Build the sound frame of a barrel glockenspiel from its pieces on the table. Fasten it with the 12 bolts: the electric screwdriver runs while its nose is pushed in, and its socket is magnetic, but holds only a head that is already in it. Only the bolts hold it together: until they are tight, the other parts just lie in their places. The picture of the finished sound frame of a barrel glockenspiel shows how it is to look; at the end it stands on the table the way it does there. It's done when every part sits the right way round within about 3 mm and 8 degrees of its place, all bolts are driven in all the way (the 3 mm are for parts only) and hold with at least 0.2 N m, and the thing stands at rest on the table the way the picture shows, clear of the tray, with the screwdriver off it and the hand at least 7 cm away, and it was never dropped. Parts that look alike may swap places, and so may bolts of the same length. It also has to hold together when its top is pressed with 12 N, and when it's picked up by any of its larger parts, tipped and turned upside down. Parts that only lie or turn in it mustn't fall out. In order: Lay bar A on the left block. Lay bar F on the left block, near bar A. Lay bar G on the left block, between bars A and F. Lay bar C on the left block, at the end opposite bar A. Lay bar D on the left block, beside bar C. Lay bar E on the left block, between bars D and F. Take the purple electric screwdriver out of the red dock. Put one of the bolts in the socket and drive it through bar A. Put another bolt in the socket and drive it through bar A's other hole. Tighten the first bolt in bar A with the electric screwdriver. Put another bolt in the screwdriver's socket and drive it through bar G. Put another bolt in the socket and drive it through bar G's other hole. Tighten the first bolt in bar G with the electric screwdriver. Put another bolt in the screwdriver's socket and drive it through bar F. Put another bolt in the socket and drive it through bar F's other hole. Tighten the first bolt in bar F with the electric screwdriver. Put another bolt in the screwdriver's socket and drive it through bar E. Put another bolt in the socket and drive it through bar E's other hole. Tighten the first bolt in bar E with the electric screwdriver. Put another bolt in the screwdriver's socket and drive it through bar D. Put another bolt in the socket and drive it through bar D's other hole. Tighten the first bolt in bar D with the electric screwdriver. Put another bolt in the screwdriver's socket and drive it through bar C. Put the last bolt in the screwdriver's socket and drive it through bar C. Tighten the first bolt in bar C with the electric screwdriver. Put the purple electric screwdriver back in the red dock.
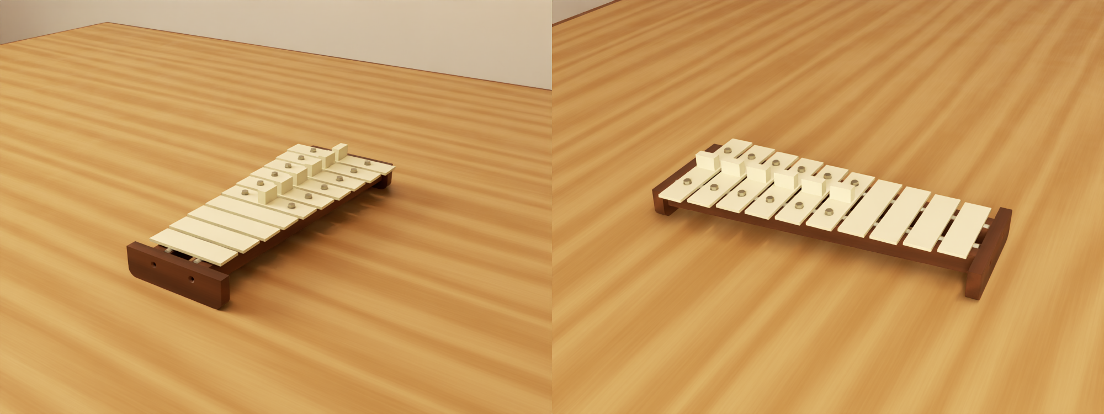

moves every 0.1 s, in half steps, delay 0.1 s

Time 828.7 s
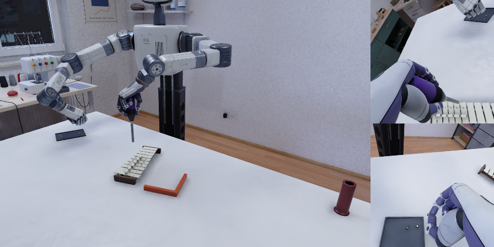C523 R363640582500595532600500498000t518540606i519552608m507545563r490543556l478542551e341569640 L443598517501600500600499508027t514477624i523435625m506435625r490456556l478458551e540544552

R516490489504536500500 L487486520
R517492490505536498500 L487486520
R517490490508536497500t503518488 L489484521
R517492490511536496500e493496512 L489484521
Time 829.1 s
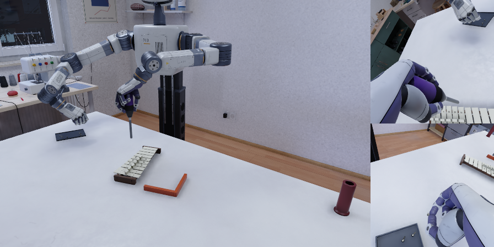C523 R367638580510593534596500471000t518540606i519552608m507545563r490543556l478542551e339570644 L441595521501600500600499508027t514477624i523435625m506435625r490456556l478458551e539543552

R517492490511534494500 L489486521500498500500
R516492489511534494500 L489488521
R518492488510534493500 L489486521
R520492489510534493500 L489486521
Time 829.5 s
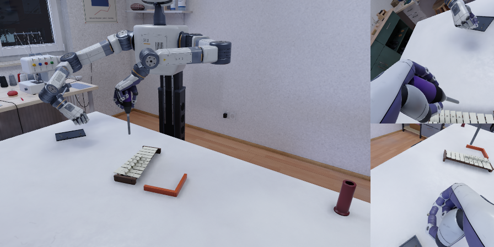C523 R371636577523590538585501448000t518540606i519552608m507545563r490543556l478542551e338570646 L438593525501600500600499509027t514477624i523435625m506435625r490456556l478458551e539541552

R517494490510534491500 L489484521
R517494490510534491500 L489486521
R517492490509534489500 L489486519t502465487
R518492493509534489500 L489488521
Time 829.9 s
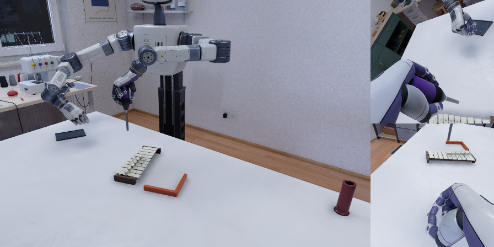C523 R376634575538585537569501428000t518540606i519552608m507545563r490543556l478542551e337571650 L436590529501600500600499509027t514477624i523435625m506435625r490456556l478458551e538540552

R518494493509534489500e492496523 L489488521500498500500
R521494492508534486500 L489486521
R520492494506534485500 L491486520
R521492492506532485500 L490486522
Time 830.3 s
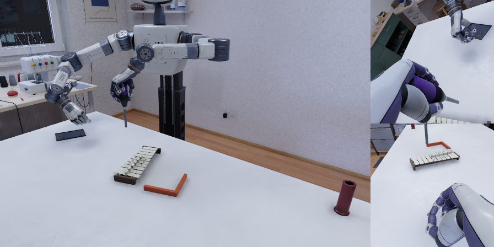C523 R381633573554578531549501413000t518540606i519552608m507545563r490543556l478542551e335571655 L433588534501600499600499510027t514477624i523435625m506435625r490456556l478458551e537538552

R519492491507532484500 L489486521
R520494489505532483500 L487488520
R522494490504532482500 L487488520
R522496490504532482500 L489486521500498500500
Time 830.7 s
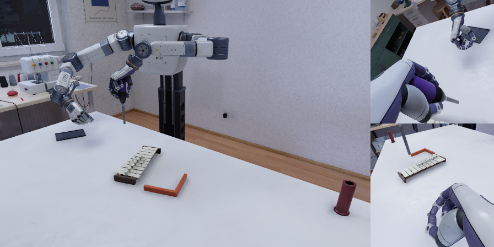C523 R386631570569569520527500404000t518540606i519552608m507545563r490543556l478542551e335572660 L431586538501600500600499510027t514477624i523435625m506435625r490456556l478458551e535537551

R524496491504532480500 L489486521
R526494492503530479500 L489486521
R528494491502530477500e502512521 L489486521
R533492488500522474500 L489486521
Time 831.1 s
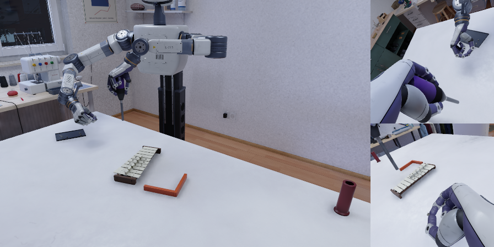C523 R392629567582557504504501400000t518540606i519552608m507545563r490543556l478542551e335575665 L428583543501600500599499511027t514477624i523435625m506435625r490456556l478458551e533535551

R544492484498510469500 L487488520
R548492480498504464500e536564494 L487488520
R546494479499500462500 L489488521502498501500
R546494481497500462500e550572491 L489486521
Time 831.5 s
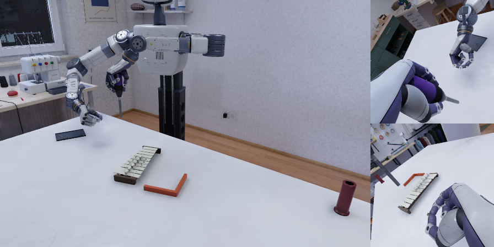C523 R401627563593536497497501400000t518540606i519552608m507545563r490543556l478542551e341586664 L425581547501600500599499511027t514477624i523435625m506435625r490456556l478458551e531533551

R547494481497500462500e556574492 L489488521
R547494483499500462500e560570492 L489488521
R545492483498500464500e563564491 L488490523
R541494485497502466500 L487490520500498500500
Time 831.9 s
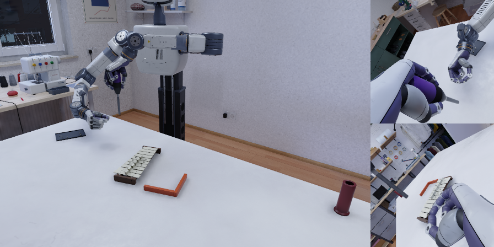C523 R411624559600509497497501400000t518540606i519552608m507545563r490543556l478542551e354601662 L423579551501600500599499512027t514477624i523435625m506435625r490456556l478458551e528532550

R538498488498502469500e563552495 L489492519
R532498492500500474500e559544495 L493492516
R528498497500500480500 L494496513
R521496498499500487500e533522499 L496498509
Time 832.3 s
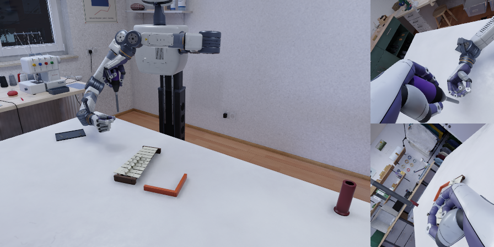C523 R419623557599488497497501400000t518540606i519552608m507545563r490543556l478542551e365610661 L421577555501600500599499513027t514477624i523435625m506435625r490456556l478458551e526531550

R518498499500500491500 L496500505
R513498499 L497500503
R509498500e514510502
R504498500 L502498501
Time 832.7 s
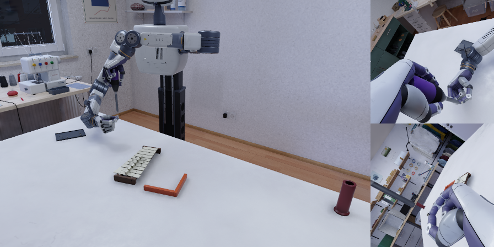C523 R422622557598483497497501400000t518540606i519552608m507545563r490543556l478542551e370613661 L420578556501600500599499513027t514477624i523435625m506435625r490456556l478458551e526531550

hold
hold
hold
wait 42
L501504503
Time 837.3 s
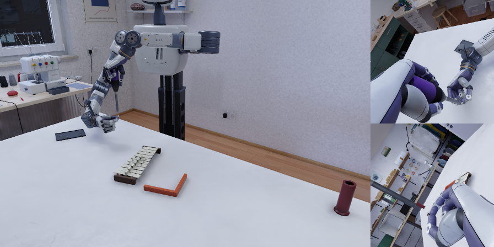C523 R422622557598483497497501400000t518540606i519552608m507545563r490543556l478542551e370613662 L420578556501600500599499513027t514477624i523435625m506435625r490456556l478458551e526531550

L500512504
L500518504e500502500
L503520503
L504518502
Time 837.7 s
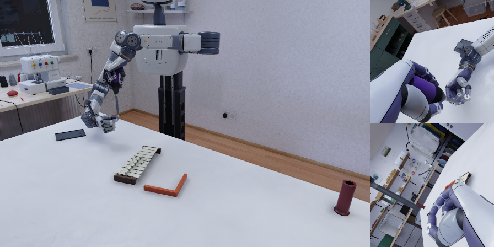C523 R422622557598483497497501400000t518540606i519552608m507545563r490543556l478542551e370613662 L420582557501600500599499513027t514477624i523435625m506435625r490456556l478458551e526532550

L502512501
L500506500
L500504500
hold
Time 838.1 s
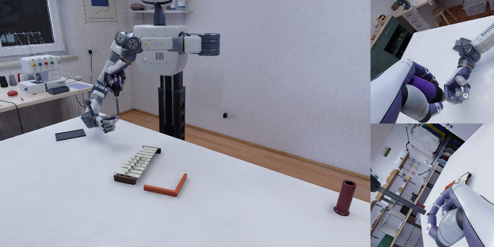C523 R422622557598483497497501400000t518540606i519552608m507545563r490543556l478542551e370613662 L420584557501600500599499513027t514477624i523435625m506435625r490456556l478458551e526533550

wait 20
L500500500
hold
L500500500
L499500502
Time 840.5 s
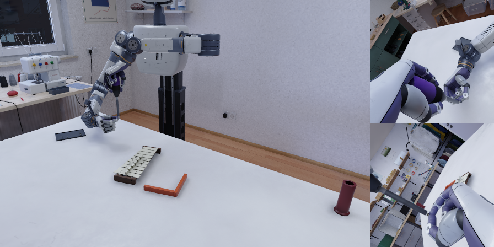C523 R422622557598483497497501400000t518540606i519552608m507545563r490543556l478542551e370613662 L420584557501600500599499513027t514477624i523435625m506435625r490456556l478458551e526534550

L499500502
L500500500
L500500500
L500500500
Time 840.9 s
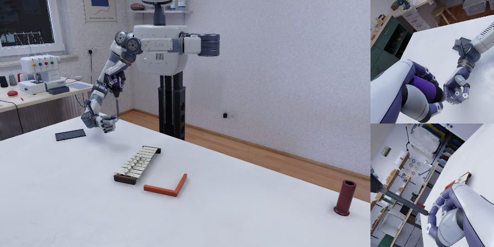C523 R422622557598483497497501400000t518540606i519552608m507545563r490543556l478542551e370613662 L420585557501600500599499512027t514477624i523435625m506435625r490456556l478458551e526534550

L500500500
L500500500
L500500500
L500496500
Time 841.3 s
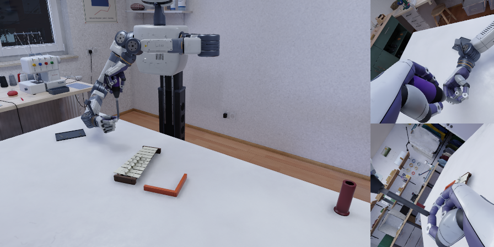C523 R422622557598483497497501400000t518540606i519552608m507545563r490543556l478542551e370613662 L420586557501600500599499513027t514477624i523435625m506435625r490456556l478458551e526534550

R500498500
hold
hold
Lt501465487
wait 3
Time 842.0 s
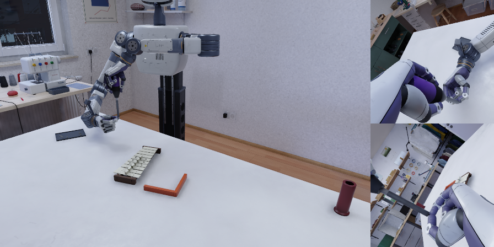C523 R422622557598483497497501400000t518540606i519552608m507545563r490543556l478542551e370613662 L420585557501600500599499513027t514477624i523435625m506435625r490456556l478458551e526534550

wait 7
Lt502465487
hold
hold
hold
hold
hold
hold
L500500500
hold
L502500501
L504500502
L503500503
hold
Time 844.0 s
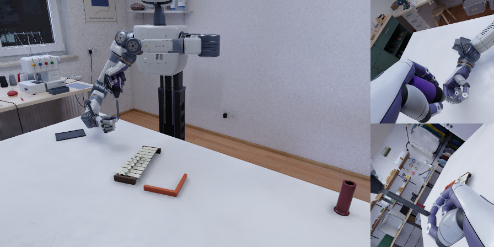C523 R422622557598483497497501400000t518540606i519552608m507545563r490543556l478542551e370613662 L421586557501600500599499513027t514477624i523435625m506435625r490456556l478458551e526534550

L498500504500496500500
L497500503500492500500
L497498501501490498500
L498498499500488500500
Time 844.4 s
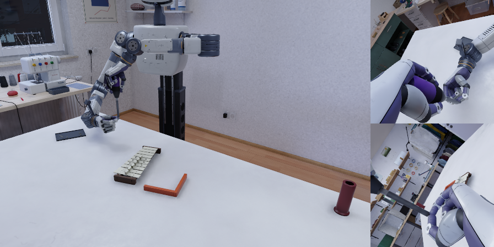C523 R422622557598483497497501400000t518540606i519552608m507545563r490543556l478542551e370613662 L420586557501600501598499517027t514477624i523435625m506435625r490456556l478458551e526534550

L499500497500484500500
L499500497500480500500
L501500498500474500500
L502498501500470500500
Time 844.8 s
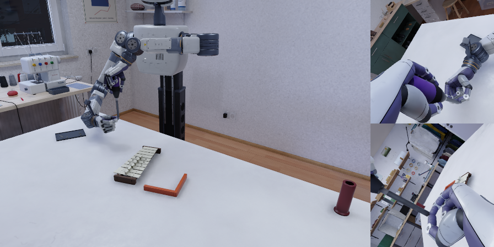C523 R422622557598483497497501400000t518540606i519552608m507545563r490543556l478542551e370613662 L420586556501600501595499532027t514477624i523435625m506435625r490456556l478458551e525533550

L504498502500466500500
L502500501497464501500
L502500501498466499500
L500500500500470500500e480490500
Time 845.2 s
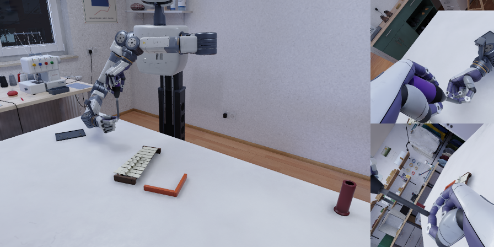C523 R422622557598483497497501400000t518540606i519552608m507545563r490543556l478542551e370613661 L421586557500600501584499555027t514477624i523435625m506435625r490456556l478458551e522532550

L500500500500476500500t503465487
L500500500500482500500
L500500500500490500500
hold
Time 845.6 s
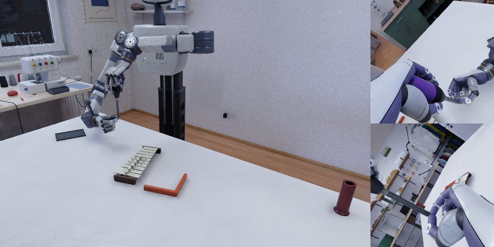C523 R422622557598482497497501400000t518540606i519552608m507545563r490543556l478542551e370613661 L420586556500600501575499566027t514477624i523435625m506435625r490456556l478458551e520531550

hold
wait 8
L500500500498498499500
hold
L500500500500500500500
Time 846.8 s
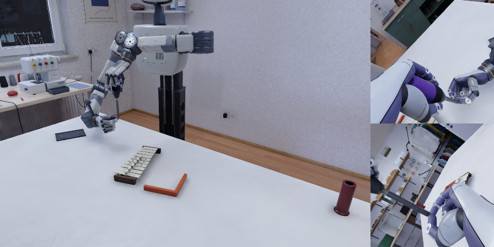C523 R422622557598483497497501400000t518540606i519552608m507545563r490543556l478542551e370613661 L420586556501600501575499566027t514477624i523435625m506435625r490456556l478458551e519531550

hold
L502500501m500514494
hold
hold
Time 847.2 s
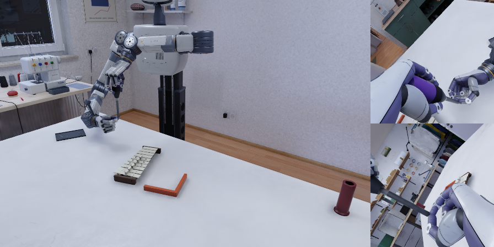C523 R422622557598483497497501400000t518540606i519552608m507545563r490543556l478542551e370613661 L420586556500600501575499566027t514477624i523435625m506435625r490456556l478458551e519531550

Lt504465487
Rt503517489i504484488
Rt503513492i503487491
Rt502509495i502491494r500501499
Rt501506497i501494496
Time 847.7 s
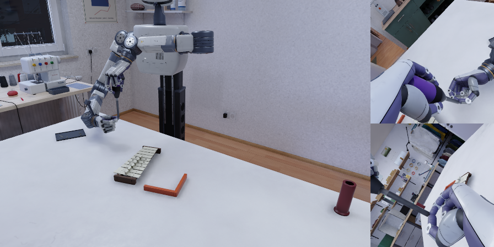C523 R422622557598482497497501400000t518540606i519552608m507545563r490543556l478542551e370613661 L420586556500600501575499566027t514477624i523435625m506435625r490456556l478458551e519531550

Rt501504498i501495497
R502500501t501503499i501496498
R502502501t501502499i501497498m500500501r500499501l500500501e507508503
R501506503i500498498m500500502r500499502l501499502
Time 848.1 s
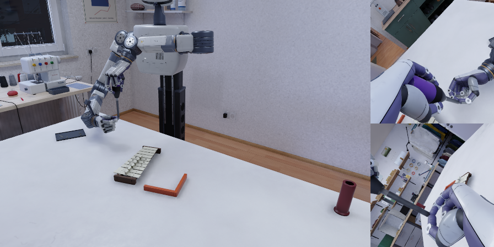C523 R422622557598483497497500400000t518540606i519552608m507545563r490544556l478542551e371614662 L421586556501600501575499566027t514477624i523435625m506435625r490456556l478458551e519531550

R499508502t501501499m500499503r500498503l501499503e514508502
R500512500i500499499m500499504r500499503l501499503
R502516501m500499504r500499503l500499503
R502514501t499500500m500500504r500499503
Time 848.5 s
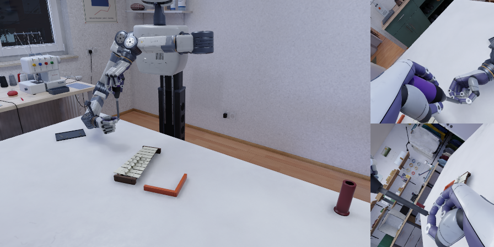C523 R422624557598483497497500400000t519540606i519552607m507544566r490542559l479541554e373615662 L420586557500600501575499566027t515477624i523435625m506435625r490456556l478458551e519531550

R500510500t499500500r500499503l500499502
R500506500m500500502
Rm500500502r500500502l501500502
hold
